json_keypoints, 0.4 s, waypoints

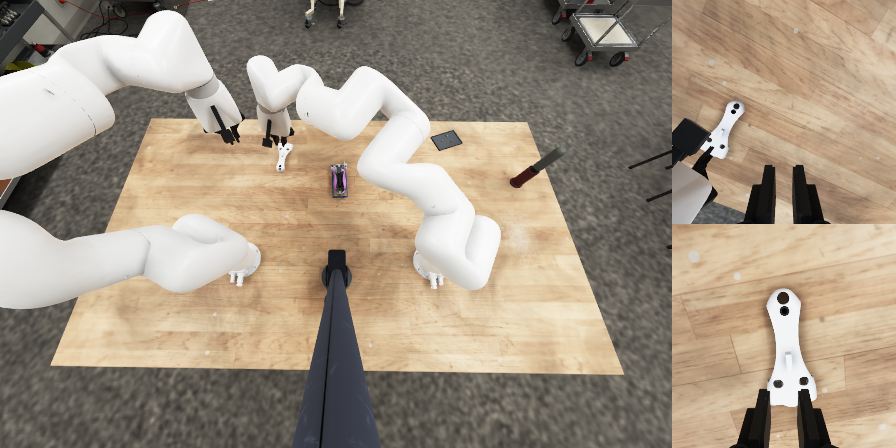R 498 221 111, 1 5 -100, 17 98 5, 19. L 378 317 261, 0 0 -100, -46 89 0, 12. Camera -104 1 782, 36 0 -93, 1 -100 0
{"right": {"points": [496.4, 215.0, 231.2, 494.5, 201.4, 110.4, 501.3, 239.9, 112.3]}, "left": {"points": [377.8, 317.3, 381.0, 370.6, 331.5, 261.0, 385.3, 303.1, 261.0]}}

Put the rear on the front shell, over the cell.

{"right": {"points": [500.2, 231.2, 180.9, 498.2, 212.1, 60.9, 501.4, 251.1, 61.0]}, "left": {"points": [377.9, 317.3, 381.0, 370.7, 331.5, 261.0, 385.4, 303.0, 261.0]}}
